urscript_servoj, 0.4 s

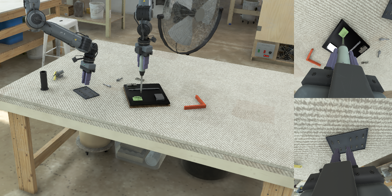R joints 17 11 -75 71 -45 -72 26, 243 -45 821, 5 -22 -97, 100 -1 5, 23. L joints 78 13 -124 63 -52 6 55, 540 143 984, 0 0 -100, -100 0 0, 35. Torso joints 682. Base. Camera 1841 -1016 1663, -65 61 -45, 66 75 6
servoj([0.3017, 0.1885, -1.3081, 1.2361, -0.7856, -1.2508, 0.4475]) # right
rq_move(194) # right
servoj([1.3689, 0.2250, -2.1653, 1.0927, -0.9101, 0.0964, 0.9632]) # left
rq_move(160) # left
set_torso([0.682])
set_base([0.000, 0.000, 0.0000])

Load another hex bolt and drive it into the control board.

servoj([0.2875, 0.1283, -1.2688, 1.1515, -0.8606, -1.3094, 0.4107]) # right
rq_move(183) # right
servoj([1.3700, 0.2255, -2.1643, 1.0914, -0.9106, 0.0985, 0.9627]) # left
rq_move(254) # left
